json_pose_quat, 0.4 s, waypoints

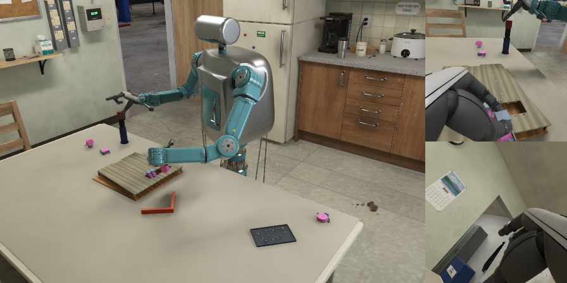R 537 -331 256, 88 0 -48, 48 0 88, 72, tips 15 -12 123, 15 105 124, 6 44 74. L 439 136 120, -60 -37 -71, -52 86 0, 5, tips 16 -31 124, 17 -58 126, 6 -45 63. Base. Camera 845 1533 899, -38 -82 -43, -90 44 -3
{"right": {"position": [0.537, -0.331, 0.256], "rotation": [0.359, 0.608, 0.608, 0.363], "gripper": 0.072, "thumb": [0.015, -0.012, 0.123], "index": [0.015, 0.105, 0.124], "middle": [0.006, 0.044, 0.074]}, "left": {"position": [0.439, 0.136, 0.120], "rotation": [0.368, 0.248, -0.890, 0.105], "gripper": 0.005, "thumb": [0.016, -0.031, 0.124], "index": [0.017, -0.058, 0.126], "middle": [0.006, -0.045, 0.063]}, "base": [0.000, 0.000, 0.000]}

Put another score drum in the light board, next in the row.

{"right": {"position": [0.537, -0.330, 0.256], "index": [0.016, 0.106, 0.124], "middle": [0.007, 0.044, 0.074]}, "left": {"position": [0.439, 0.137, 0.120], "gripper": 0.000, "thumb": [0.017, -0.044, 0.120], "index": [0.018, -0.046, 0.121]}, "base": [0.006, -0.015, -0.039]}
